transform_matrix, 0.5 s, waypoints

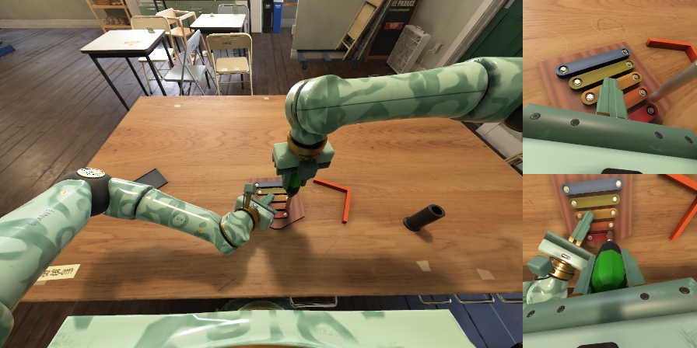R 407 -85 188, 2 1 -100, 18 -98 0, 34. L 447 -35 39, 71 -50 -50, -57 -82 0, 0. Base. Camera 165 -1 544, 60 -1 -80, -1 -100 0
right matrix: 0.984 0.175 0.017 0.407 0.175 -0.985 0.006 -0.085 0.018 -0.002 -1.000 0.188; gripper: 0.034
left matrix: 0.407 -0.574 0.711 0.447 -0.284 -0.819 -0.499 -0.035 0.868 0.002 -0.496 0.039; gripper: 0.000
base: 0.000 0.000 0.000

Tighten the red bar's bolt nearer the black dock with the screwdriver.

right matrix: 0.984 0.176 0.017 0.395 0.175 -0.984 0.006 -0.082 0.018 -0.003 -1.000 0.179; gripper: 0.000
left matrix: 0.411 -0.575 0.708 0.447 -0.288 -0.818 -0.497 -0.034 0.865 0.000 -0.502 0.036
